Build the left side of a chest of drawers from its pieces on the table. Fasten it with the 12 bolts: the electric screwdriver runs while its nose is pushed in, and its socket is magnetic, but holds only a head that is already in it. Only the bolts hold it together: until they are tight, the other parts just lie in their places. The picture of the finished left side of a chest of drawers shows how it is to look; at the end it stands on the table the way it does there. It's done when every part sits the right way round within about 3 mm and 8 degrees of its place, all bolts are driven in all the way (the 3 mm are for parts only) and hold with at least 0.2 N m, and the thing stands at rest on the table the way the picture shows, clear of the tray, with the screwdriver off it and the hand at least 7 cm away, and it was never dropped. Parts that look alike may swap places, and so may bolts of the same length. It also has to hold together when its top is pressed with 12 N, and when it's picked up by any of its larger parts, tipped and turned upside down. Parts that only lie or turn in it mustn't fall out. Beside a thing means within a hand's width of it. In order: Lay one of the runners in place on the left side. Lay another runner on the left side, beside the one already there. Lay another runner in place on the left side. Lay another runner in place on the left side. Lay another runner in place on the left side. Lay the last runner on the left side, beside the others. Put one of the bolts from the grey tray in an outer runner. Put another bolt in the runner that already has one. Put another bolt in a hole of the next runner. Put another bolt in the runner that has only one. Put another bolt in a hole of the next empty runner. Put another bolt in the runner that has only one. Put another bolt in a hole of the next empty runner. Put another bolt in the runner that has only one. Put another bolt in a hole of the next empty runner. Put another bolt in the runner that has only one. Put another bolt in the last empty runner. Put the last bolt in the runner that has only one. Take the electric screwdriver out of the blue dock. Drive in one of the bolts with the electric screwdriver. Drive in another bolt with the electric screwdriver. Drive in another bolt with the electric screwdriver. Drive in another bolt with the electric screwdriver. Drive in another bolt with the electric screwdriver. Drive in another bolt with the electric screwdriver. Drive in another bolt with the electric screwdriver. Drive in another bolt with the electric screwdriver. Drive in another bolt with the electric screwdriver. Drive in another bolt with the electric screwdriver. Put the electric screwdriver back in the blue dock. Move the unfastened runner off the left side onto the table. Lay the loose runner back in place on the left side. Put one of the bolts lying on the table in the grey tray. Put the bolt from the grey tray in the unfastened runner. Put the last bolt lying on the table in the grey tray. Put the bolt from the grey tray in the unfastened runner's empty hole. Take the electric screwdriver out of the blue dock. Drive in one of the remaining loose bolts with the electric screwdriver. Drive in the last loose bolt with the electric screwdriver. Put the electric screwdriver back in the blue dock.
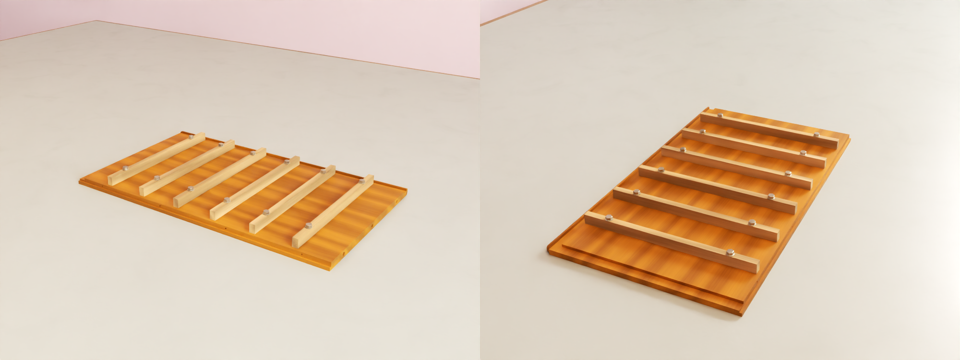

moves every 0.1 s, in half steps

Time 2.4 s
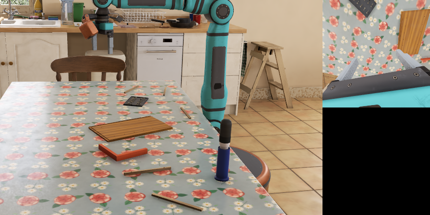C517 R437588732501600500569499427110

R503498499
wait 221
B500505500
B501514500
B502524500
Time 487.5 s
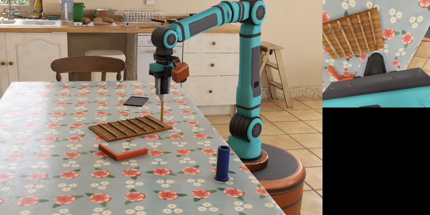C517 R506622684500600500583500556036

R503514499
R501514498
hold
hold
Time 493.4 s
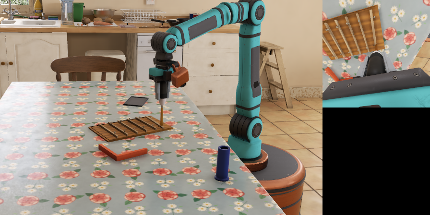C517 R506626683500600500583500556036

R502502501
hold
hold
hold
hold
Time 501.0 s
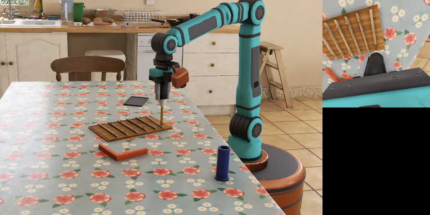C517 R506627683500600500583500556036

hold
hold
hold
hold
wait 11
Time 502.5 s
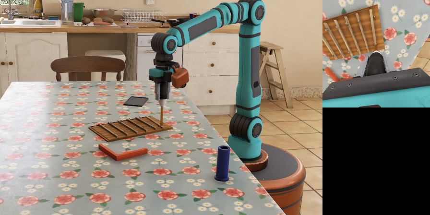C517 R506627683500600500583500556036

hold
hold
hold
hold
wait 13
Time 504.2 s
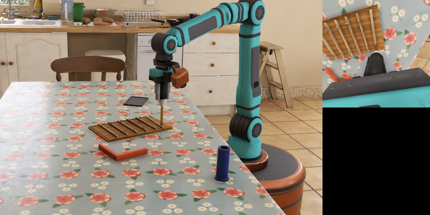C517 R506627683500600500583500556036

hold
hold
hold
hold
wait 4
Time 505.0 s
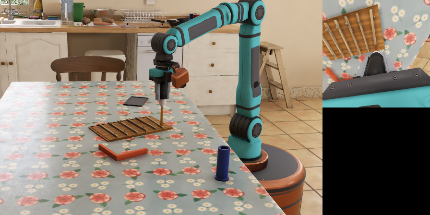C517 R506627683500600500583500556036

hold
hold
hold
hold
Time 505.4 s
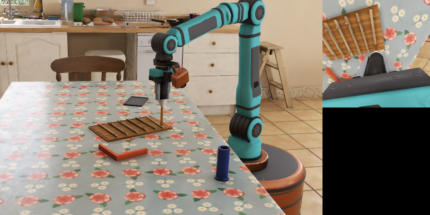C517 R506627683500600500583500556036

hold
hold
hold
hold
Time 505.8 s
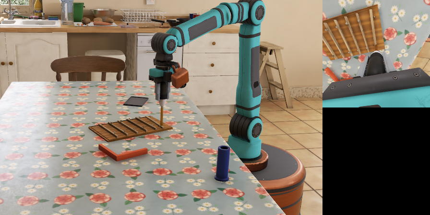C517 R506627683500600500583500556036

hold
hold
hold
hold
